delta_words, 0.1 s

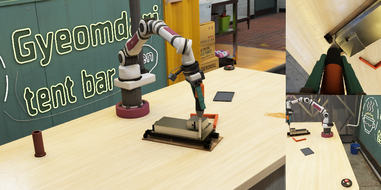R 186 562 1546, 23 97 6, -26 0 97, 35. Camera 748, -2 31 95, 100 7 0

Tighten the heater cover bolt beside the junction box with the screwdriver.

R up 9 tipaway 0 close 10
